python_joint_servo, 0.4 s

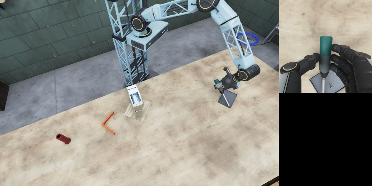R joints -10 63 -23 73 33 70 -78, 793 8 71, -30 21 -93, 57 82 0, 25, tips 0 -26 175, 30 23 178, 0 23 178, -30 23 178. Torso joints 526. Base. Camera 770 -830 970, -42 39 -82, 78 62 -10
arm.servo_j([-0.166, 1.095, -0.402, 1.279, 0.576, 1.227, -1.364])
arm.gripper.move(0.025)
arm.move_thumb(0.000, -0.026, 0.175)
arm.move_index(0.030, 0.023, 0.178)
arm.move_middle(0.000, 0.023, 0.178)
arm.move_ring(-0.030, 0.023, 0.178)
torso.move(0.526)
base.move(0.000, 0.000, 0.000)

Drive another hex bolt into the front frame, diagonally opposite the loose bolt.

arm.servo_j([-0.164, 1.098, -0.401, 1.271, 0.570, 1.238, -1.364])
arm.gripper.move(0.011)
arm.move_thumb(0.000, -0.004, 0.167)
arm.move_index(0.030, 0.010, 0.173)
arm.move_middle(0.000, 0.011, 0.174)
arm.move_ring(-0.030, 0.009, 0.174)
